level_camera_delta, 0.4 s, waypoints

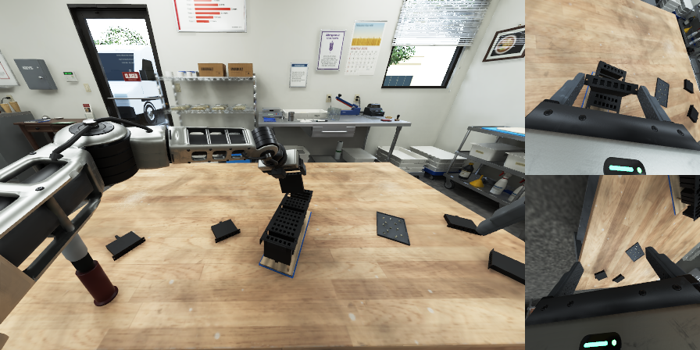R 348 187 137, 10 91 41, -61 -27 75, 110. L 86 258 526, 40 67 63, 91 -24 -33, 93. Base. Camera 481, 0 45 89, 100 0 0

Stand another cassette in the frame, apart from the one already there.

R500500500 L514514509516507492487
